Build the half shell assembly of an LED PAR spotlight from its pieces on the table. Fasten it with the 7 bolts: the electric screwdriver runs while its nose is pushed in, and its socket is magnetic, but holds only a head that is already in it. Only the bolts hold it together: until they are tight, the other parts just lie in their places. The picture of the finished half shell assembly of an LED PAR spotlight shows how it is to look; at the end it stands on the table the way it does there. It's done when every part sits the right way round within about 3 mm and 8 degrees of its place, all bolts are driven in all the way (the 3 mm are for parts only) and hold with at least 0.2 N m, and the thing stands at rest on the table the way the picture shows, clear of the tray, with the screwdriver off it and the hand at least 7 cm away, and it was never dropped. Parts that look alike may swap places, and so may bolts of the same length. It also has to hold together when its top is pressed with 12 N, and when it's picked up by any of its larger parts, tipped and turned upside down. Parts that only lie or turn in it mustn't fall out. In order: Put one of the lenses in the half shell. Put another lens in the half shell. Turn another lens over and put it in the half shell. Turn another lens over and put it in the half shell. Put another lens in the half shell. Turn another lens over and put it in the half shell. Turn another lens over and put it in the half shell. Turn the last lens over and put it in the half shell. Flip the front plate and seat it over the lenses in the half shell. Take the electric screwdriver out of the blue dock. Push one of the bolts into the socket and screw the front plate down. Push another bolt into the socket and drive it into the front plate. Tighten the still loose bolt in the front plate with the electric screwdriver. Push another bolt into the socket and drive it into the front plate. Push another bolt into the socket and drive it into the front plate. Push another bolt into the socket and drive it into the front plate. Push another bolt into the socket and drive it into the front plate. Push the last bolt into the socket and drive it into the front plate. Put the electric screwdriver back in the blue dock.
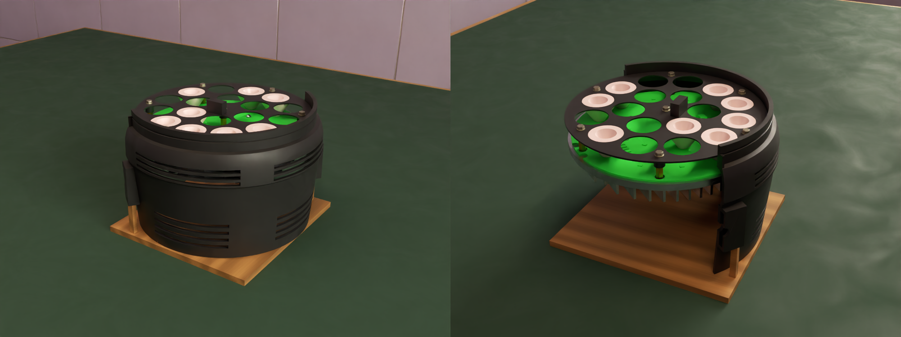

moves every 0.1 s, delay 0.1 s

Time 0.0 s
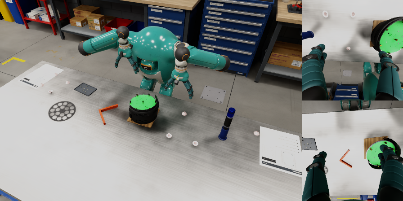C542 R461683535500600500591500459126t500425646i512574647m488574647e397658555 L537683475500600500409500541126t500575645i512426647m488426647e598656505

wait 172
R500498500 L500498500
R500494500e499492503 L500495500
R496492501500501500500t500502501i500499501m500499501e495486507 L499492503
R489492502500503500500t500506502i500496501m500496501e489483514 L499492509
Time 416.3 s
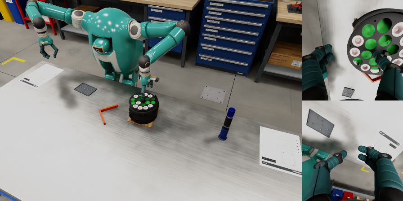C542 R326685577500600500400500494027t500477646i512521647m488521646e292623644 L493712511504599510466510406099t500559646i512442647m488442647e545625548

L501502500
hold
Lt500503500
L500503500
hold
hold
Lt500503499
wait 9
Lt500502500
hold
hold
hold
hold
hold
L500500499
L500496499t500502501
L500491497501497499500
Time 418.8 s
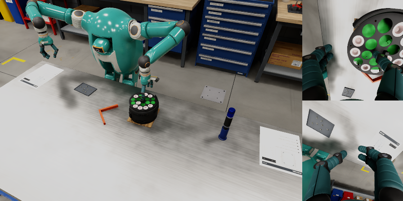C542 R326685577500600500400500494027t500477646i512521647m488521646e292623644 L493711511504599510467511406101t500560645i512442647m488442647e545625548

L501488494501491500500t500499500
L501490489500482500500t500498500
L501495484500474500500
L501499481501470500500
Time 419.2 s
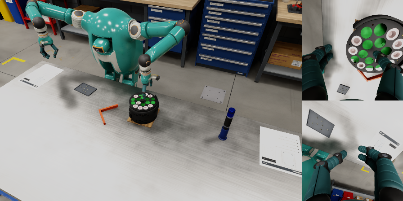C542 R326685577500600500400500494027t500477646i512521647m488521646e292623644 L493707508502599511485511402100t500560646i512442647m488442647e545625548

L501501480501469500500
L501502482501472500500
L500505486501478500500
L500507491500487500500
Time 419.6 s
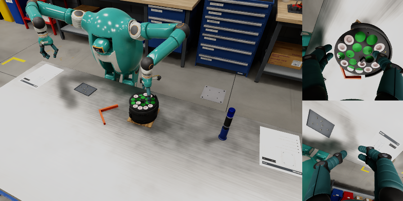C542 R326685577500600500400500494027t500477646i512521647m488521646e292623644 L493708500496599513527513405100t500559646i512442647m488442647e544629545

L500507496500495500500
L500505499
L500503500
hold
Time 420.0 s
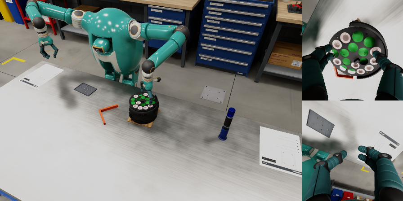C542 R326685577500600500400500494027t500477646i512521647m488521646e292623644 L493710498495599513535514407100t500559646i512442647m488442647e544631544

L500500501500500500500
hold
L500500500
hold
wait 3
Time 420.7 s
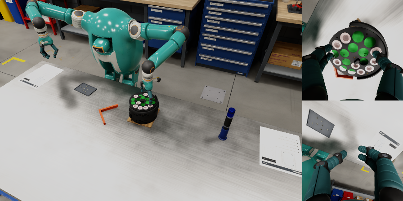C542 R326685577500600500400500494027t500477646i512521647m488521646e292623644 L493710498495599513535514407100t500559646i512442647m488442647e544631544

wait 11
L500501500
L500503500
L500504499
L500504499
L500503500
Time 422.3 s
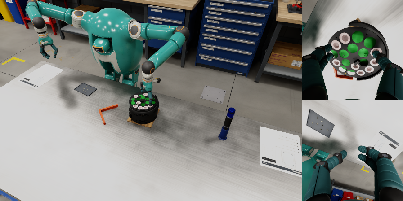C542 R326685577500600500400500494027t500477646i512521647m488521646e292623644 L493711498495599512535513407100t500559646i512442647m488442647e544631544

hold
hold
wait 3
Lt500499500
Lt500499499
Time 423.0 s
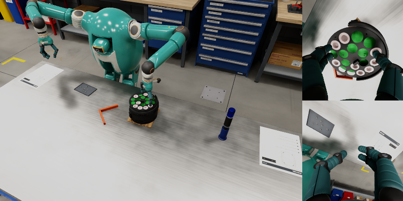C542 R326685577500600500400500494027t500477646i512521647m488521646e292623644 L493712498496599512535513407100t500559646i512442647m488442647e544631544

hold
hold
L499502501
hold
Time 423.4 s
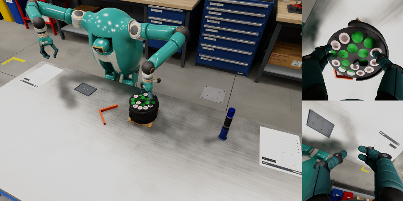C542 R326685577500600500400500493027t500477646i512521647m488521646e292623644 L493712498495599512535513407100t500559645i512442647m488442647e544631544

Lt500499501
L500501500
L501502500
L501502500
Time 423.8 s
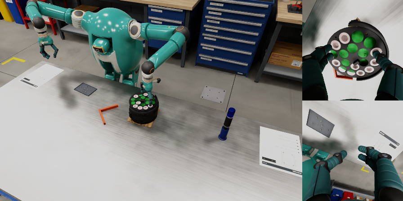C542 R326685577500600500400500494027t500477646i512521647m488521646e292623644 L493712498495599512535513407099t500559645i512442647m488442647e544631544

hold
L499502500
hold
L498501501
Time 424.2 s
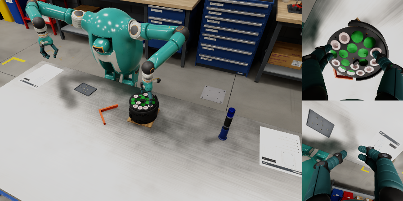C542 R326685577500600500400500494027t500477646i512521647m488521646e292623644 L493712498496599512535513407099t500559645i512442647m488442647e544631543

hold
L500502500t500499501
L501502499
hold
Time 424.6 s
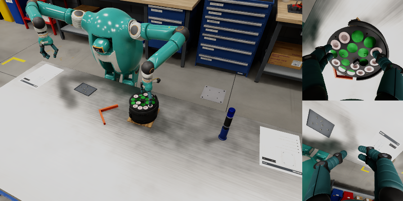C542 R326685577500600500400500493027t500477646i512521647m488521646e292623644 L493712498496599512535513407099t500559646i512442647m488442647e544632543

hold
L500502501
hold
hold
hold
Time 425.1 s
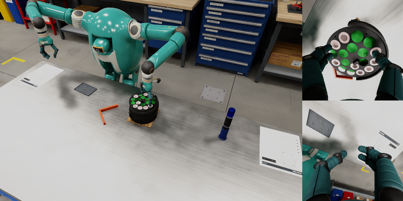C542 R326685577500600500400500494027t500477646i512521647m488521646e292623644 L493712498496599512535512407099t500559646i512442647m488442647e544631544

Lt500500499
hold
Le502509500
Re500500500
Lt500500501
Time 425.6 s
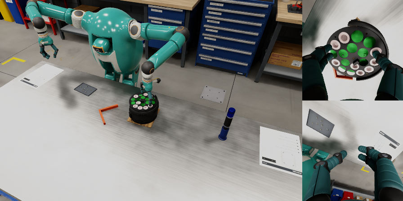C542 R326685577500600500400500494027t500477646i512521647m488521646e292623644 L493712498495599512535513407099t500559645i512442647m488442647e544633544

hold
hold
hold
hold
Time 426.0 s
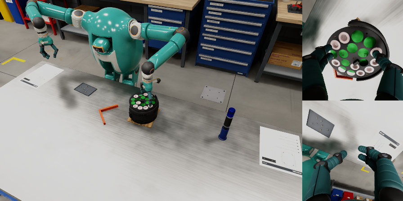C542 R326685577500600500400500494027t500477646i512521647m488521646e292623644 L493712498495599512535513407099t500559646i512442647m488442647e544633543

hold
hold
L500500500
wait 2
Lt500500499
hold
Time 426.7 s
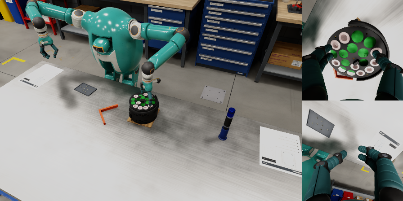C542 R326685577500600500400500494027t500477646i512521647m488521646e292623644 L493712498495599513535513407099t500559646i512442647m488442647e544633543

hold
hold
L500498500
L499494500500501500500t500500501
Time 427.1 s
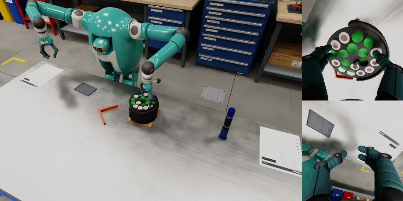C542 R326685577500600500400500494027t500477646i512521647m488521646e292623644 L493712498495599513535514407099t500559645i512442647m488442647e544633544

L496491503500506500500
L490491507500513500500
L485494512499521500500
L480498515499528500500
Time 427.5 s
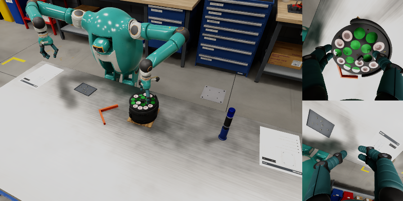C542 R326685577500600500400500494027t500477646i512521647m488521646e292623644 L489708501498599513517513402099t500559646i512442647m488442647e544633543

L481502515500527499500
L485505511500521500500
L491507506500513500500
L496507503501506500500
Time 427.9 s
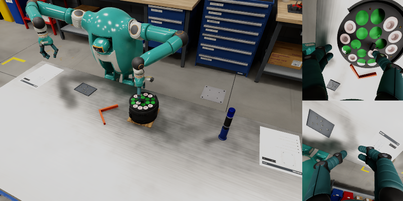C542 R326685577500600500400500494027t500477646i512521647m488521646e292623644 L483710505502599512487512402099t500559646i512442647m488442647e542637540

L499505501
L500503500500500500500
hold
hold
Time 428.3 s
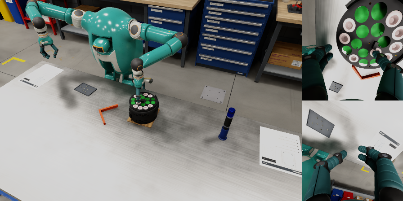C542 R326685577500600500400500494027t500477646i512521647m488521646e292623644 L482711506502599513484513402099t500559646i512442647m488442647e542639539

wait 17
L499501499
L499502499
hold
hold
